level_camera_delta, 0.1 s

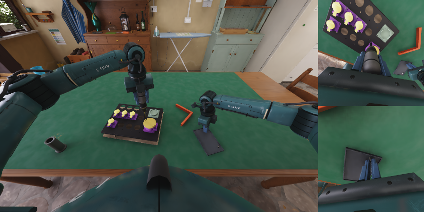R 271 521 343, 20 96 -18, 66 0 75, 6. L -78 330 375, 3 100 -3, 97 -2 26, 35. Base. Head 0 44. Camera 539, 0 70 72, 100 0 0

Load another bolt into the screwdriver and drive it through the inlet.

R500494499501494500494 L500499500500500500490 B500500500
